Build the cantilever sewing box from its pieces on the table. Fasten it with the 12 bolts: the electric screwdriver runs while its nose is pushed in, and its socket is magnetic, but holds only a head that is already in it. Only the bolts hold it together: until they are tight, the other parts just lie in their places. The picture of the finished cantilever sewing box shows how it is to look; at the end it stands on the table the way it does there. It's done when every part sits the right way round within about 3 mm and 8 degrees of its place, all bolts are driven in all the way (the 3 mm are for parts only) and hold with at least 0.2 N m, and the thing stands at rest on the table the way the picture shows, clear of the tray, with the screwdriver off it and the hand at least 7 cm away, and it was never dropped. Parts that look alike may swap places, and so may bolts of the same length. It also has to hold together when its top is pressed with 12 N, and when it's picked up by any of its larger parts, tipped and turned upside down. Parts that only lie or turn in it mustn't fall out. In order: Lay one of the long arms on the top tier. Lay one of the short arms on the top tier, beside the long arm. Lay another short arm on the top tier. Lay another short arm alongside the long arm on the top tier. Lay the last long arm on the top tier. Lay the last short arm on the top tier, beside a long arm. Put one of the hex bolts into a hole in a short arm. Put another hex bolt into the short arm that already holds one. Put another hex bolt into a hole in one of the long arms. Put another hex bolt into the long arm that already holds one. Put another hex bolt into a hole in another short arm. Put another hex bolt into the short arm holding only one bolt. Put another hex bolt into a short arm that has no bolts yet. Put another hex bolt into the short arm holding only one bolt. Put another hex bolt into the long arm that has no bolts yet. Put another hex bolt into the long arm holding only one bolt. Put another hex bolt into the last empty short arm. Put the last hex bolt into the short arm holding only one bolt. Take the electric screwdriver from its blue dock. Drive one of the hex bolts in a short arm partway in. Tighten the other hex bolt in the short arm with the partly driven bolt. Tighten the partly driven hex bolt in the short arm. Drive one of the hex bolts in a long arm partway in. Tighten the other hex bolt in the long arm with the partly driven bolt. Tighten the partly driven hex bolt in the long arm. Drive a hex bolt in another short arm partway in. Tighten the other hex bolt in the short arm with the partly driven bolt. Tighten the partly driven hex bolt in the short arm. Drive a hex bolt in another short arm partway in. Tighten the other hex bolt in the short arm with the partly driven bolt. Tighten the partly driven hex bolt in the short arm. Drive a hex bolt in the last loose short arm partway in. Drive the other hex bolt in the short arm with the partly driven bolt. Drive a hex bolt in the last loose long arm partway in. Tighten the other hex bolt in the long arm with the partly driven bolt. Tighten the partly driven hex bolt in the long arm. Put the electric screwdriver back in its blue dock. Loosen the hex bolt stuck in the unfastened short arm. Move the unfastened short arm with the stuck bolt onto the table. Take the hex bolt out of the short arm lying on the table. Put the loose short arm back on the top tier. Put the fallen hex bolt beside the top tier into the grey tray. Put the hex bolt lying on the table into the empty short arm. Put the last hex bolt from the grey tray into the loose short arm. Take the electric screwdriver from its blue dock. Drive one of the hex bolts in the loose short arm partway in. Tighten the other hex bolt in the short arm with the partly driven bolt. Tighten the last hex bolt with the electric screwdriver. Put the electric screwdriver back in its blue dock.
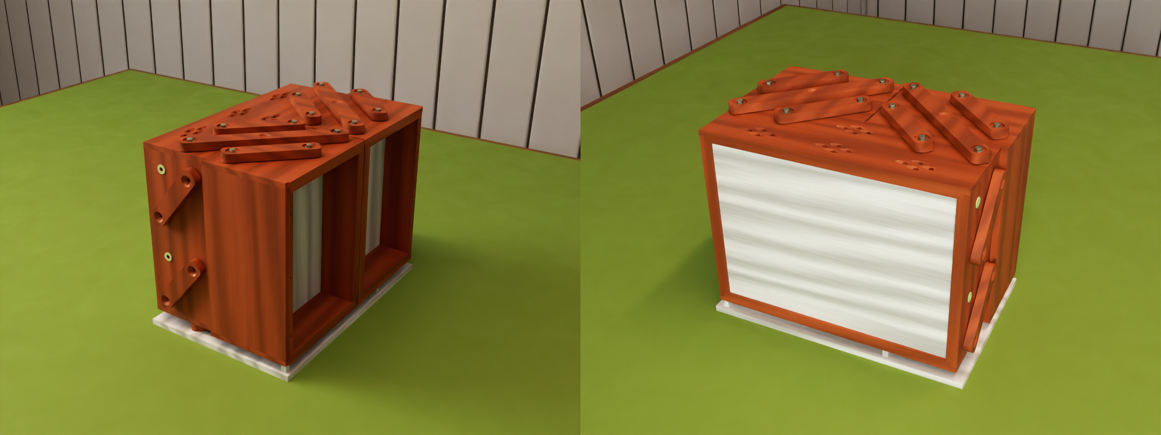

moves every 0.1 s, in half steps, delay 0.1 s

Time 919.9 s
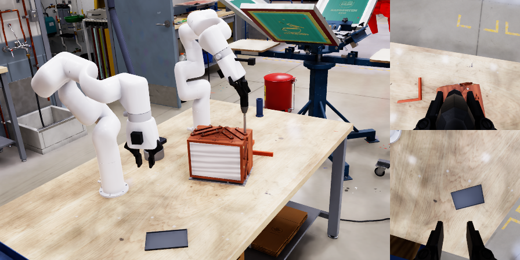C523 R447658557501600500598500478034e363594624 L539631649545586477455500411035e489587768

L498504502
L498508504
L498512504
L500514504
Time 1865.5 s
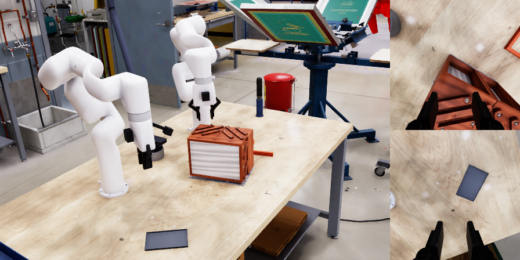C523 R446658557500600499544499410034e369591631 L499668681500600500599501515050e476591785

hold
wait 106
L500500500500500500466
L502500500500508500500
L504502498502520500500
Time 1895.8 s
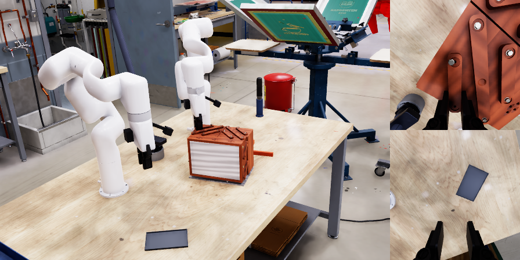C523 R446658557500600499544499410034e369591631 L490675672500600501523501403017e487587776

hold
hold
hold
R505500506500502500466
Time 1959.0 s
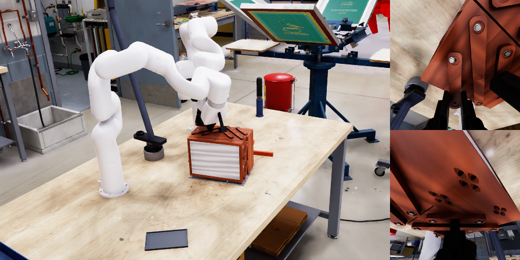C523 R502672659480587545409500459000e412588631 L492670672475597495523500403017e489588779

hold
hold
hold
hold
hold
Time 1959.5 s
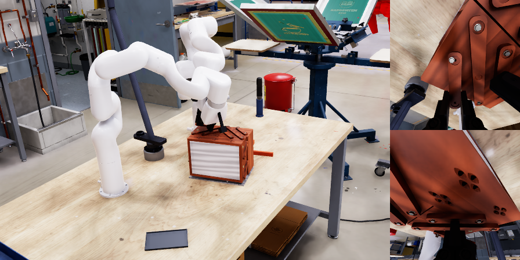C523 R502672659480587545409500459000e412588631 L492670672475597495523500403017e489588779

hold
hold
hold
hold
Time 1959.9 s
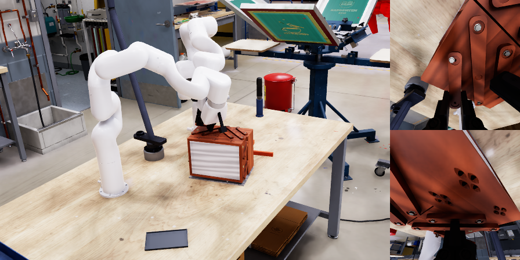C523 R502672659480587545409501459000e412588631 L492670672474597495523500403017e489588779

hold
hold
hold
hold
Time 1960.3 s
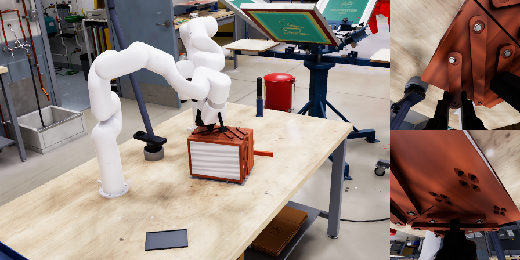C523 R502672659480587545409501459000e412588631 L492670672474596494523500403017e489588779

hold
hold
L500498500
hold
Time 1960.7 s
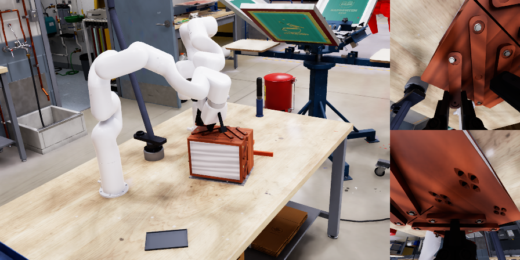C523 R502672659480587545409501459000e412588631 L492670672474596494523500403017e489588779

hold
hold
L500500500
L502502500
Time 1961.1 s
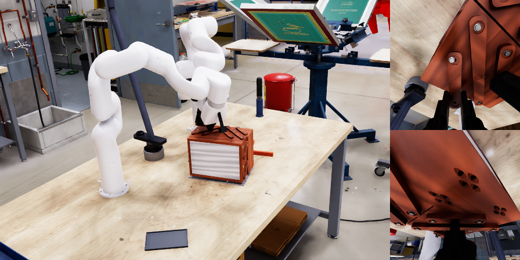C523 R502672659480587545409500460000e412588631 L492670672474597495522500403017e489588779

hold
hold
hold
hold
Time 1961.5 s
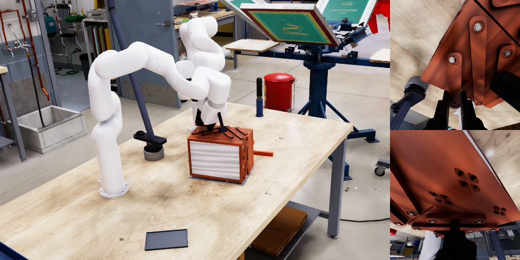C523 R502672659480587545409501460000e412588631 L492670672474596495523501403017e489588779

hold
hold
hold
hold
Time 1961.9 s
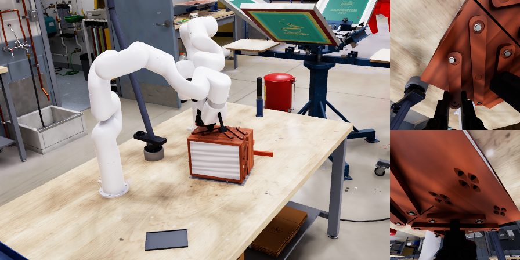C523 R502672659480587545409500460000e412588631 L492670672474596495523501403017e489588779

hold
hold
hold
hold
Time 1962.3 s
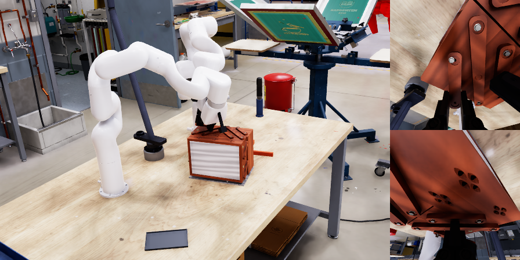C523 R502672659480587545409500460000e412588631 L492670672474597495523501403017e489588779

hold
hold
R494520499
R494514499
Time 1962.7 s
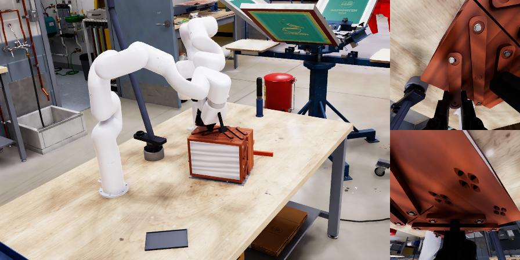C523 R502672659480587545409501460000e412588631 L492670672474596495523501403017e489588779

R492508499
R492504499
R494500499
R498494500
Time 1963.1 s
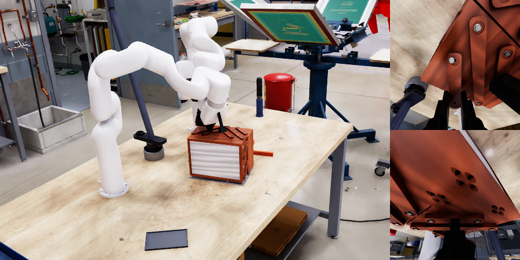C523 R502672659480587545409500460000e412588631 L492670672474596495523501403017e489588779

R500500500500500500500 L500500500500500500500
hold
hold
hold
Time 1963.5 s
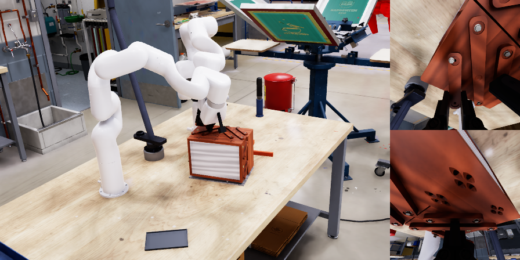C523 R501672659480587545409499460000e412588631 L492670672474596495523501403017e489588779

hold
hold
hold
hold
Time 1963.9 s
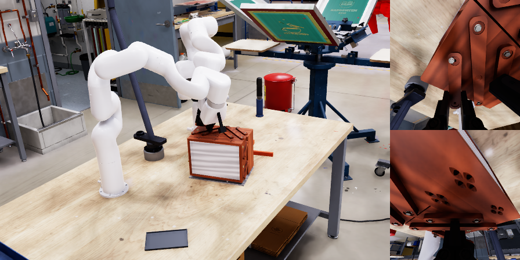C523 R502672659480587545409499460000e412588631 L492670672474596495523501403017e489588779

hold
hold
hold
hold
hold
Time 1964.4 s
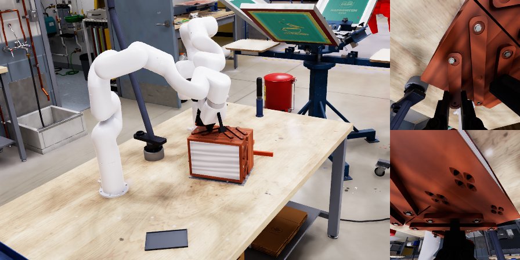C523 R502672659480587545409499460000e412588631 L492670672474596495523501403017e489588779

hold
hold
hold
hold
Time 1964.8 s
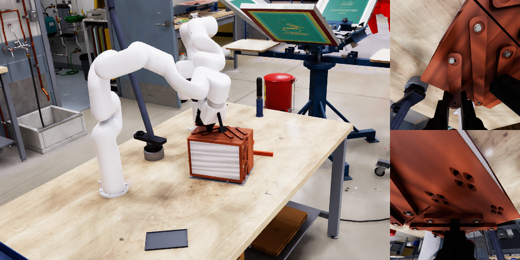C523 R502672659480587545409499460000e412588631 L492670672474596495523501403017e489588779

hold
hold
hold
hold
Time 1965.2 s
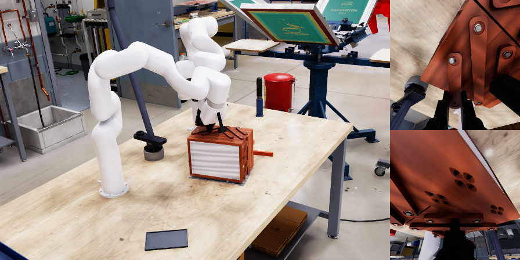C523 R502672659480587545409499460000e412588631 L492670672473596495523501403017e489588779

hold
hold
hold
hold
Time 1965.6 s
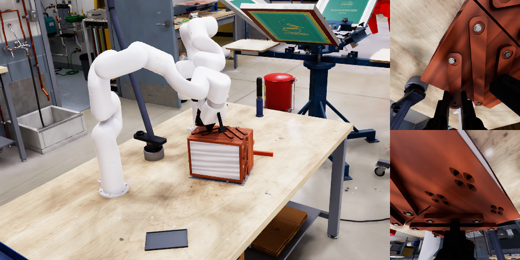C523 R502672659480587545409499460000e412588631 L492670672474596495523501403017e489588779

hold
hold
hold
hold
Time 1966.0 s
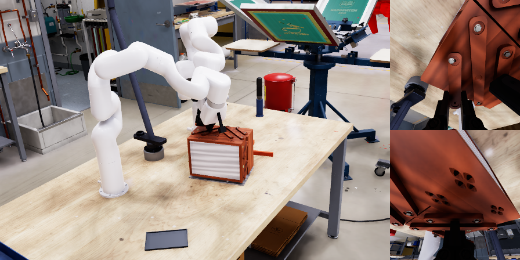C523 R502672659480587545409499460000e412588631 L492670672474596495523501403017e489588779

hold
hold
hold
hold
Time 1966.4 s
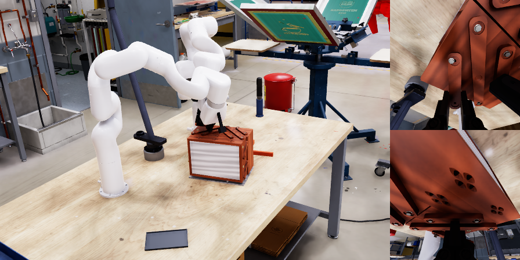C523 R502672659480587545409499460000e412588631 L492670672474596495523501403017e489588779

hold
hold
hold
hold
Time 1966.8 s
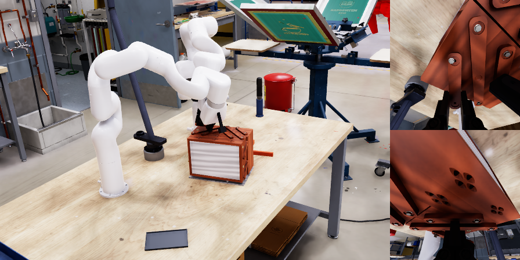C523 R502672659480587545409499460000e412588631 L492670672474596495523501403017e489588779

hold
hold
hold
hold
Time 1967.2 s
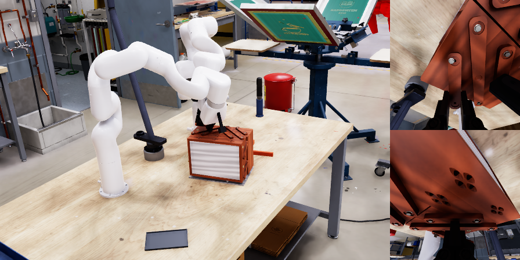C523 R502672659480587545409500460000e412588631 L492670672474596495523501403017e489588779

hold
hold
hold
hold
hold
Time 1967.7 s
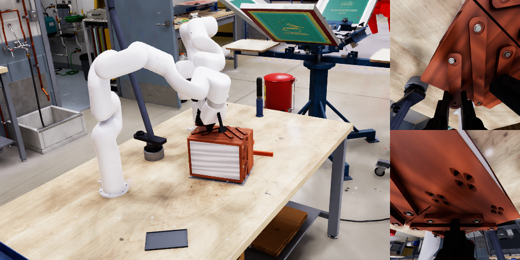C523 R502672659480587545409499460000e412588631 L492670672474596495523501403017e489588779

hold
hold
hold
hold
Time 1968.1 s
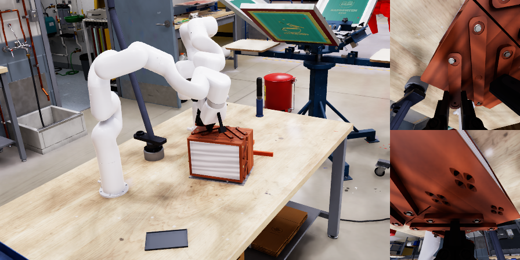C523 R502672659480587545409499460000e412588631 L492670672474596495523501403017e489588779

hold
hold
hold
hold
hold
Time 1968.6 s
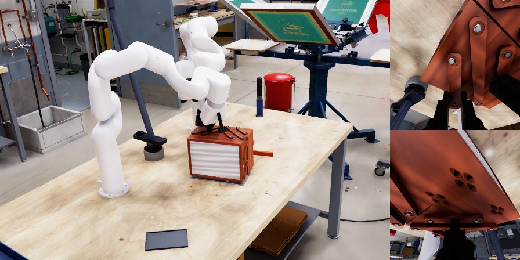C523 R502672659480587545409499460000e412588631 L492670672474596495523501403017e489588779

hold
hold
hold
hold
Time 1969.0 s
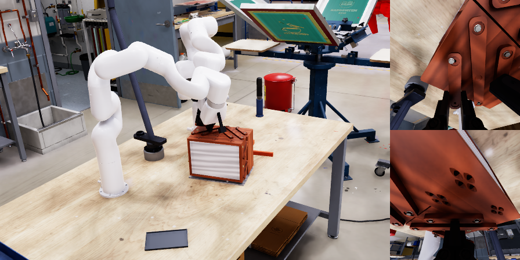C523 R502672659480587545409500460000e412588631 L492670672474596495523501403017e489588779

hold
hold
hold
hold
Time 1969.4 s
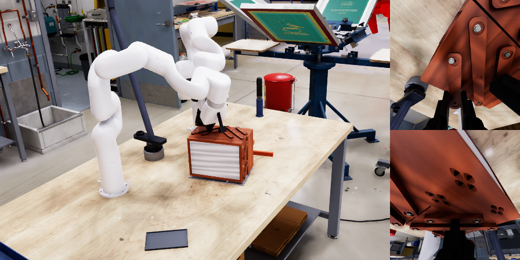C523 R502672659480587545409499460000e412588631 L492670672474596495523501403017e489588779

hold
hold
hold
hold
hold
